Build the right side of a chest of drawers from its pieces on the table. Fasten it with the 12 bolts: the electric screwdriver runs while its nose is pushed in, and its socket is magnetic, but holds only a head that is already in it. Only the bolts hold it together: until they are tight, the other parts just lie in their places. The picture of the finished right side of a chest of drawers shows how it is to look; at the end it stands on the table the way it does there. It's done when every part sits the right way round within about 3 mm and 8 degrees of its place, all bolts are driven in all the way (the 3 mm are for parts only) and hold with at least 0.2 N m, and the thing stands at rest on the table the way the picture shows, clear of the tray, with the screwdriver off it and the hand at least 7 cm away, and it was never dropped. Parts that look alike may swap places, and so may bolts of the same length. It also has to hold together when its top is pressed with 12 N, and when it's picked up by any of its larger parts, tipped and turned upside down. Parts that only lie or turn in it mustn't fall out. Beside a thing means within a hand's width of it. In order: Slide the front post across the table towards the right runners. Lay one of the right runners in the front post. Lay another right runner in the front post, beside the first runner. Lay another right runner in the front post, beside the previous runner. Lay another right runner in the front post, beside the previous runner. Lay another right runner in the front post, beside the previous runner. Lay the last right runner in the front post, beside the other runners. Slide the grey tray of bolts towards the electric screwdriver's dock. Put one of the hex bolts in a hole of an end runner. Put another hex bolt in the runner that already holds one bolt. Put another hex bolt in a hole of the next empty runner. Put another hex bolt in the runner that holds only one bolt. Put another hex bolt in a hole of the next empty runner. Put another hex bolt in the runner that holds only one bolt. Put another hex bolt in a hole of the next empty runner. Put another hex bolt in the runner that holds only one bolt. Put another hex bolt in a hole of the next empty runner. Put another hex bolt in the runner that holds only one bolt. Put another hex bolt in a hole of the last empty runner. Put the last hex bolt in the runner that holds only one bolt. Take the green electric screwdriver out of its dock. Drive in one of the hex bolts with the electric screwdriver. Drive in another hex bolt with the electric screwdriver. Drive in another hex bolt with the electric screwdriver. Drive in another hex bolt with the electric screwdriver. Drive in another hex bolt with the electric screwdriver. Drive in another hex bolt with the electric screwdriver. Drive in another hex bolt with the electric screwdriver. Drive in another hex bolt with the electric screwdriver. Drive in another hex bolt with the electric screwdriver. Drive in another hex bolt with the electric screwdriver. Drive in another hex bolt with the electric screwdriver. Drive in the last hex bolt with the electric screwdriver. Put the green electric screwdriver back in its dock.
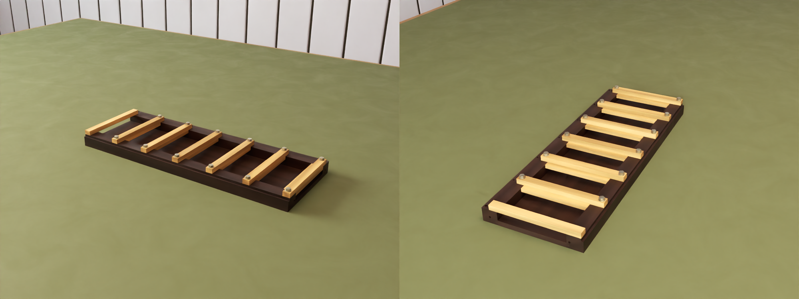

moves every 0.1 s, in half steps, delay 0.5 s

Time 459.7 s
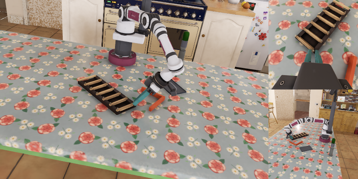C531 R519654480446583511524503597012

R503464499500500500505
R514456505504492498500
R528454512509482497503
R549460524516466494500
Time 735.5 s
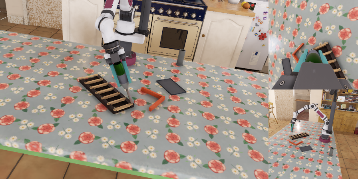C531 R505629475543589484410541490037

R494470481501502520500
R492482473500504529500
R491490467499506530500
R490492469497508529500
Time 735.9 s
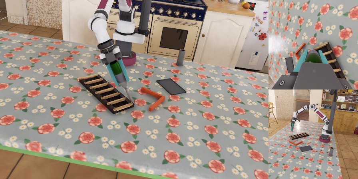C531 R504625475547587484412546491037

R490492472496510531500
R490494472496512531500
R489500473495510525500
R489506478493508522500
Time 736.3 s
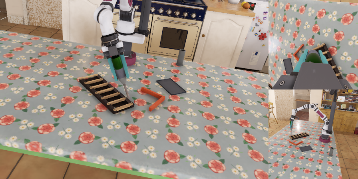C531 R502620470531594484405530493037

R493512488495506514500
R498518496
R500514500
hold
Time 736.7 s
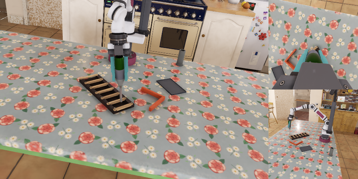C531 R500619463508598480400508500037

R500498500
hold
hold
hold
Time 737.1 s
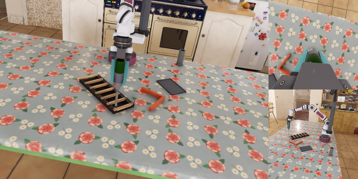C531 R499622461499597477400500503037

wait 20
R498500503
R497502508
R496502509
R495504511
R497504508
R501504503
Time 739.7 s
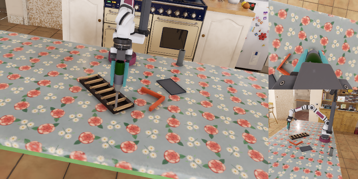C531 R499623461499597477400500503037

R501502498
R499502497
R498502499
R500502500
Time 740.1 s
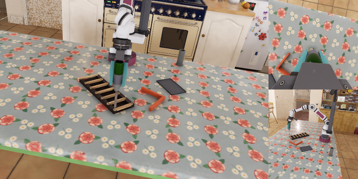C531 R498624463499597477400500503037

R500502500
R500504500
R500506500
R500506500
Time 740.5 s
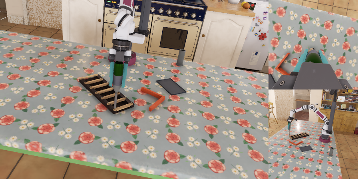C531 R498625463499597477400500503037

R500506500
hold
R500506500
R500508500
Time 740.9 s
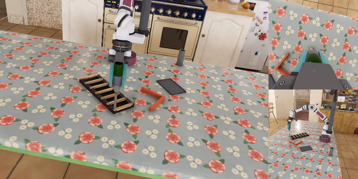C531 R498625463499597477400500503037

hold
R500508500
hold
R500506500
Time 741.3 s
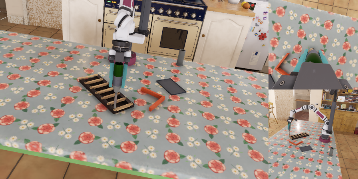C531 R498626463499597477400500503037

hold
hold
hold
hold
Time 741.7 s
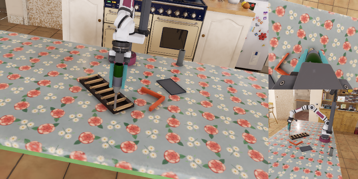C531 R498626463499597477400500503037

hold
hold
hold
hold
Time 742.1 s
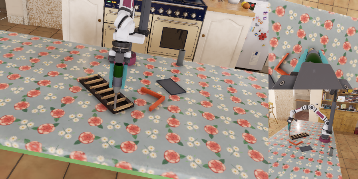C531 R498626463499597477400500503037

hold
hold
hold
hold
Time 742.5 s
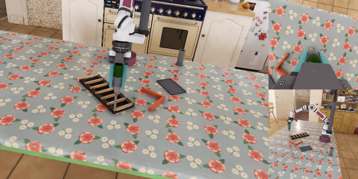C531 R498626463499597477400500503037

hold
hold
hold
hold
